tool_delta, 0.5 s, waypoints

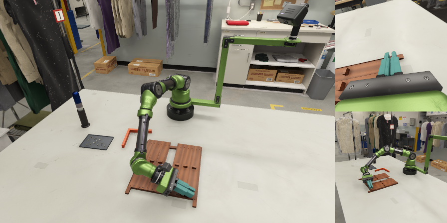R 74 656 427, 87 41 -26, -29 -1 -96, 6. Camera 691, -1 56 83, 100 2 0

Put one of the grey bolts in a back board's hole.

R497500502500500500494
